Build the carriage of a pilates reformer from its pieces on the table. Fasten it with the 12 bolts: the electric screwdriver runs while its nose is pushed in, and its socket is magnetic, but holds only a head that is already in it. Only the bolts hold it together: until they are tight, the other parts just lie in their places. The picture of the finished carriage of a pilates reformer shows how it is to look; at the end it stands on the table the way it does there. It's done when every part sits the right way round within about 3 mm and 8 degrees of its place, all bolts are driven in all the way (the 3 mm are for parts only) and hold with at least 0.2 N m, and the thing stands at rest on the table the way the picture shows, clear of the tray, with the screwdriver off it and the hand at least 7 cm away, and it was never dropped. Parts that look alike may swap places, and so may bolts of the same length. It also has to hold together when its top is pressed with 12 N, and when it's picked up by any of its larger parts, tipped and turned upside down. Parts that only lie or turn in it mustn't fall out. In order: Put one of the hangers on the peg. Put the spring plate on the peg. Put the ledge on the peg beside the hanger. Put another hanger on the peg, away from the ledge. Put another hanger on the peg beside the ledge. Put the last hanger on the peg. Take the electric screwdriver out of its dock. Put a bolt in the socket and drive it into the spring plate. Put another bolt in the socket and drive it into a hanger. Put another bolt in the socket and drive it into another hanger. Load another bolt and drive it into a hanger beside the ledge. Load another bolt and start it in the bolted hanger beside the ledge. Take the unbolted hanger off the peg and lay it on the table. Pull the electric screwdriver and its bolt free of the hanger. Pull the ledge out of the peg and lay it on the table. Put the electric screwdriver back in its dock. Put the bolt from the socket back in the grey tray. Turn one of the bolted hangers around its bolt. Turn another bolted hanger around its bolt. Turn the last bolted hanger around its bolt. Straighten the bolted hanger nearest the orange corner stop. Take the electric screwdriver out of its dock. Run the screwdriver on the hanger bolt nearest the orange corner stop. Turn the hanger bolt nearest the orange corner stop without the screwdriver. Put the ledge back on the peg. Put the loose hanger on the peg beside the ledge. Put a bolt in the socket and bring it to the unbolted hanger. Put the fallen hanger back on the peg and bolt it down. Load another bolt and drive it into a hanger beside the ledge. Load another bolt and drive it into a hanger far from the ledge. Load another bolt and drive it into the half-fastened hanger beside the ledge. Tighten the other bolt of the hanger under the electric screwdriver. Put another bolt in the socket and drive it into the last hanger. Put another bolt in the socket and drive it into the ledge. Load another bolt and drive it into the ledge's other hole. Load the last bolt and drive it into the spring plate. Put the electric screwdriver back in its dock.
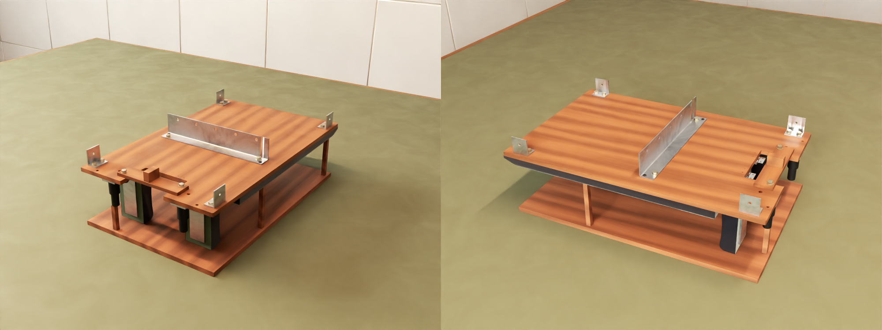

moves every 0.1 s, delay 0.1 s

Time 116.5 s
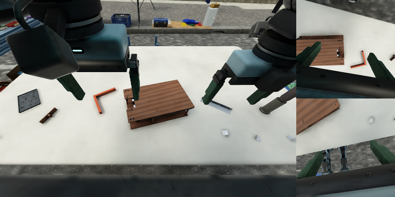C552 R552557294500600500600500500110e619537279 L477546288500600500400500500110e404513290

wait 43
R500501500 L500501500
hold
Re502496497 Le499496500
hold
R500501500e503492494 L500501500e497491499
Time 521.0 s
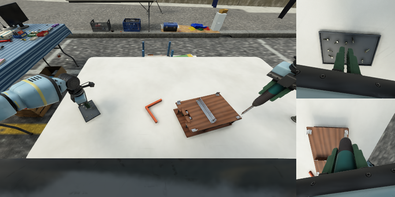C551 R629587319500600500550500413033e646543245 L407643347501600500549499413007e382562278

R500504499
R500505499
R500504499
R501503499
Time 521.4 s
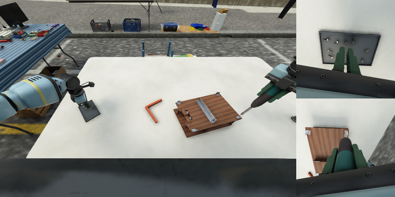C551 R629589319500600500550500413033e646543244 L407643347501600500549499413007e382562278

R501503499
R500503499
R500502499
R500501500
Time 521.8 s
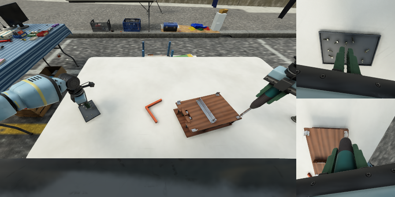C551 R629591319500600500550500413033e646544244 L407643347501600500549499413007e382562278

R500501500
R499501500
hold
R500500500
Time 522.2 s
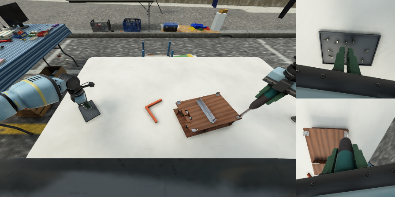C551 R629592319500600500550500413033e646544244 L407643347501600500549499413007e382562278

R500501500
R500502500
R500499500
hold
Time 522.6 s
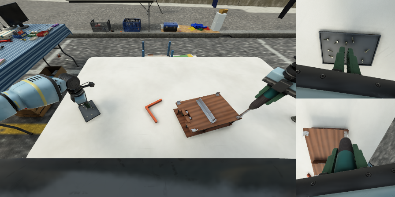C551 R629592319500600500550500413033e646544244 L406643347501600500549499413007e382562278

hold
hold
hold
hold
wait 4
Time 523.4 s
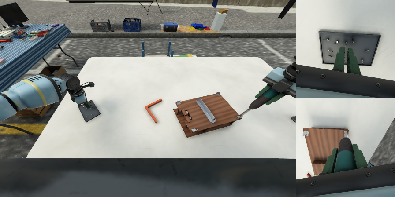C551 R629592319500600500550500413033e646544244 L407643347501600500549499413007e382562278

R499499500
hold
R499500500
hold
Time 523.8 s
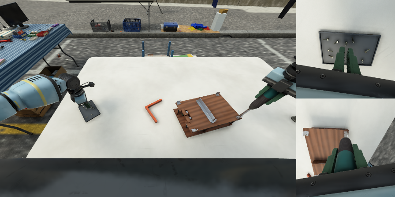C551 R629592319501600500550500413033e646544244 L406643347501600500549499413007e382562278

R500500501
hold
R501500500
hold
hold
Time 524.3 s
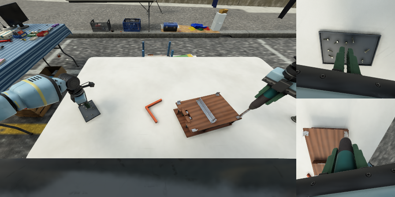C551 R629592319500600500550500413033e646544244 L407643347501600500549499413007e382562278

R500499499
hold
R499500499
R499500500
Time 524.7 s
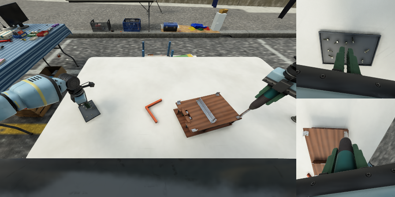C551 R629592318500600500550500413033e646544244 L407643347501600500549499413007e382562278

hold
R499499501
hold
R500500501
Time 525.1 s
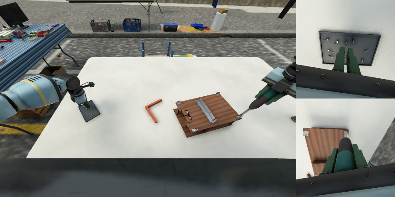C551 R629592319501600500550499413033e646544244 L407643347501600500549499413007e382562278

R501500501
R501499500
hold
R499500499
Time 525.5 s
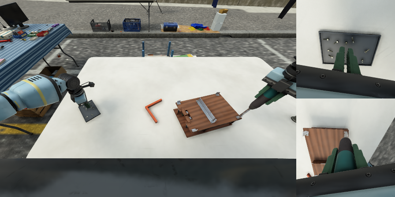C551 R629592319500600500550500413033e646544244 L407643347501600500549499413007e382562278

hold
R499499499
R499499499
R498500499
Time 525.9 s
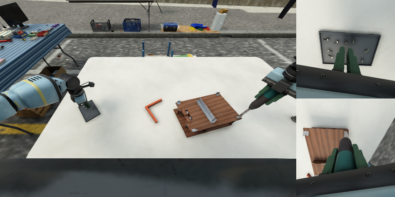C551 R628592318501600500550500413033e646544244 L407643347501600500549499413007e382562278

hold
R499499499
R498499499
hold
